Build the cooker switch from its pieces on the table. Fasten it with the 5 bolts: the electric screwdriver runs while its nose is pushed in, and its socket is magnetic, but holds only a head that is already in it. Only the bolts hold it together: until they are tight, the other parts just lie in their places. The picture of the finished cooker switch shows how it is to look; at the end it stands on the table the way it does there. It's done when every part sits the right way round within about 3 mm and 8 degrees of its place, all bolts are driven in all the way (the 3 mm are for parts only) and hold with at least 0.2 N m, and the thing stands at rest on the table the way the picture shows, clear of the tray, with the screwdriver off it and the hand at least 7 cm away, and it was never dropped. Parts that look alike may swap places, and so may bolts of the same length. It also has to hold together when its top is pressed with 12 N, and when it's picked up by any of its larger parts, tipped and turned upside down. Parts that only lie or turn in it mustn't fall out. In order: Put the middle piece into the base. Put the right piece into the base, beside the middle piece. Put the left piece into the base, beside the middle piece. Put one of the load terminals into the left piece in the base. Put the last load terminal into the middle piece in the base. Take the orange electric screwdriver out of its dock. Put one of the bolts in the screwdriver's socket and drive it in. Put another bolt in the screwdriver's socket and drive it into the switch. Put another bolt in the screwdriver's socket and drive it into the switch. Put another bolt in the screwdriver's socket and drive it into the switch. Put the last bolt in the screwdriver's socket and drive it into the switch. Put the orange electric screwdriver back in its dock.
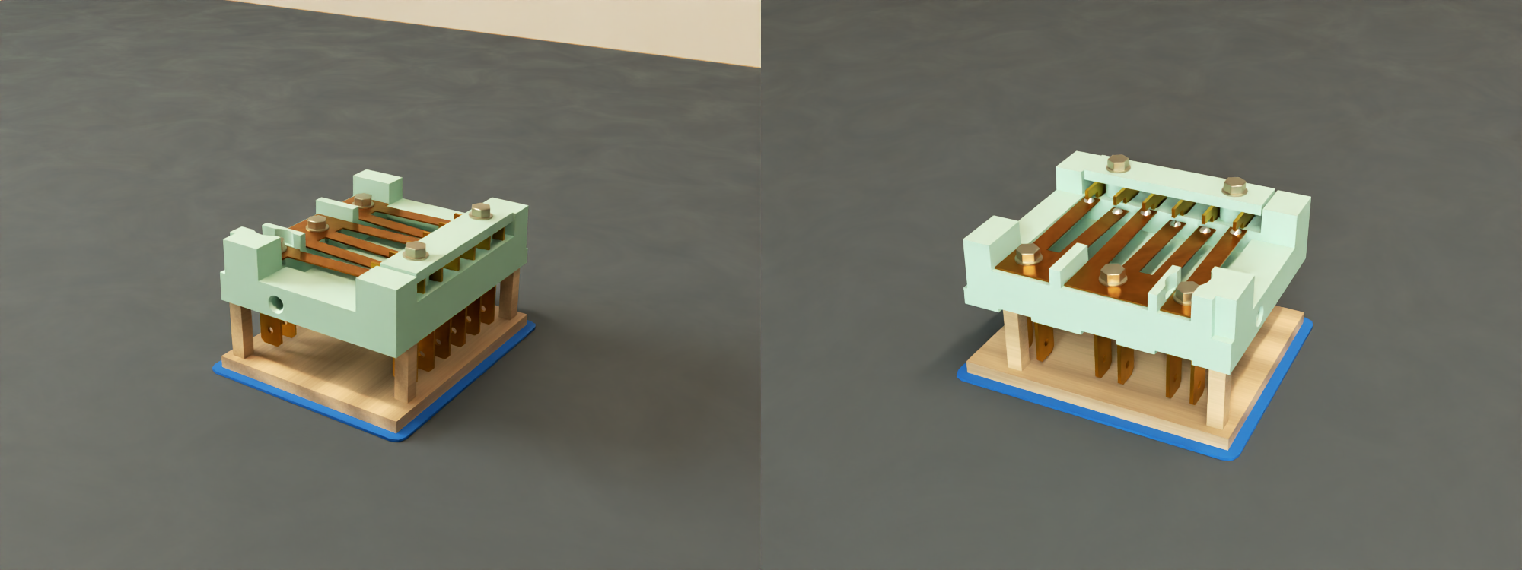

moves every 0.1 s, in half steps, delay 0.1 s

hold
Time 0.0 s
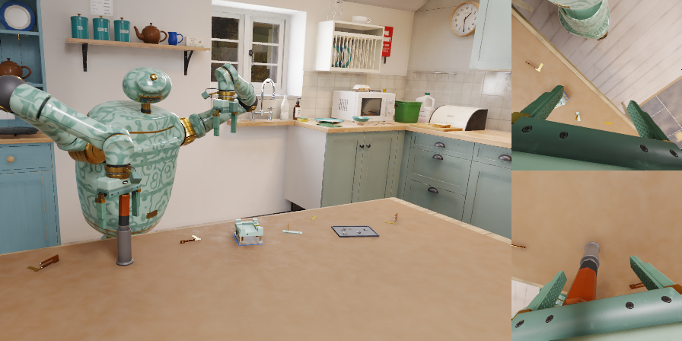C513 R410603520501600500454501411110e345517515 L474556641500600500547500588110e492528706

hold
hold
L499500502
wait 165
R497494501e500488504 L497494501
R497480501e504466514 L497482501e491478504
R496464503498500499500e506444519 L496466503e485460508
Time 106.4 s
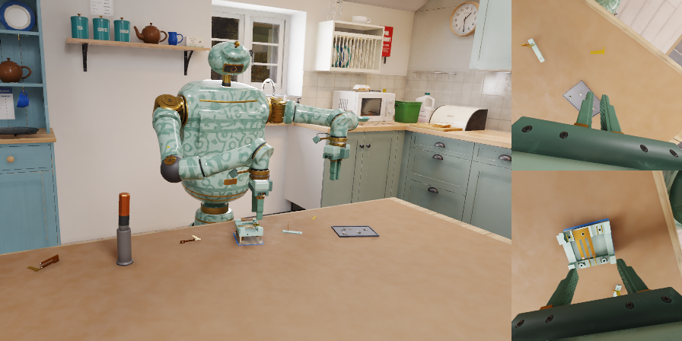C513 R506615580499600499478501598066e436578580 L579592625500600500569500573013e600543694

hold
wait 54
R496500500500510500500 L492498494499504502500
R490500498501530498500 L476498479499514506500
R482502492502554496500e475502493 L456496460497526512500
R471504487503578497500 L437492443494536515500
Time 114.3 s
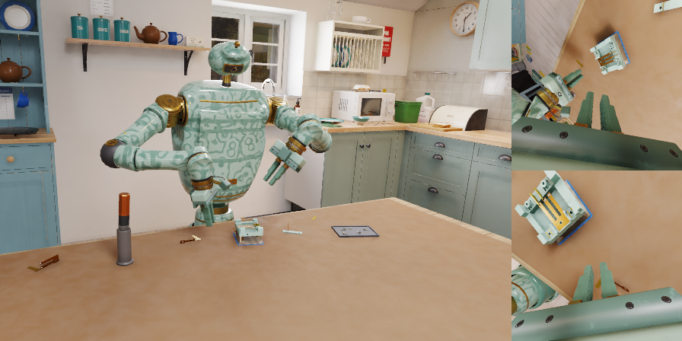C513 R467620566519597512463518409013e385565579 L514583569443582490573545449013e565559642

R465502489524594506500
R463504489525592508500
R463506491525592508500
R463504491525592508500
R463502489526592511500
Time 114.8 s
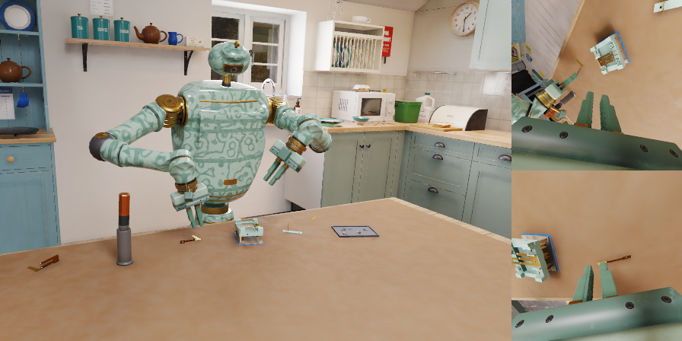C513 R457622563525596515407528476013e376560582 L514583569443582490573545449013e565559642

R466502488528592512500
R466502488528592510500
R462504488528592510500
R465504489527580509500
R475502493520562509500
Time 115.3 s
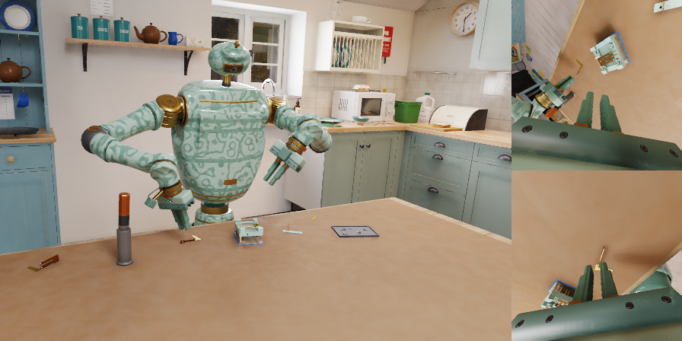C513 R447623560528594516422513561013e369556585 L514583569443582490574545449013e565559642

R485500496513538506500
R494498499506516502500
hold
hold
hold
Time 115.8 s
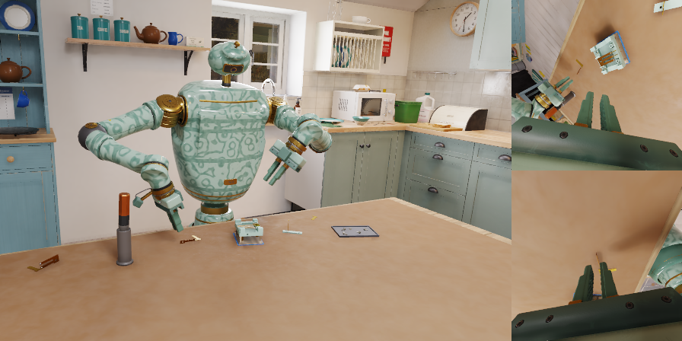C513 R444623559529594517438505578013e368555586 L514583569443582490574545449013e565559642

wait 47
R499504502
R500514504
R504524506500502500500
R508534508
R511538509
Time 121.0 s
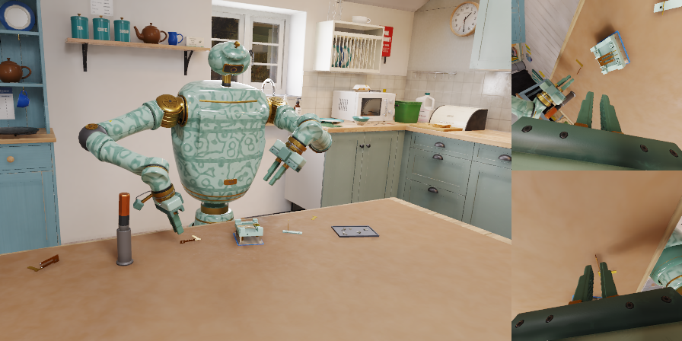C513 R445627560529594517439505579013e369557586 L514583569443582490574545449013e565559642

R510534507498500499500
R508524506
R504514506
R501506503
R499502502
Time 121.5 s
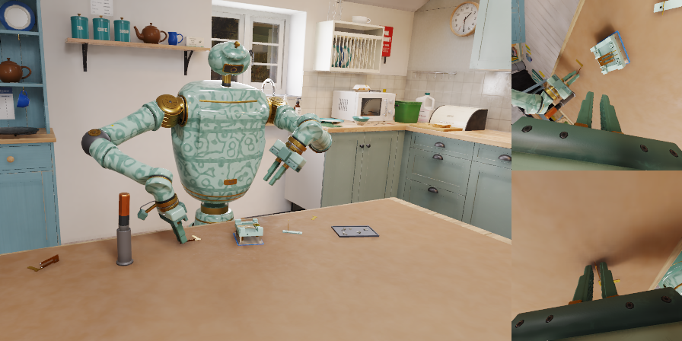C513 R447634561530594517439506579013e370560586 L514583569443582490574545449013e565559642

hold
hold
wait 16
R500498500500500500487
hold
hold
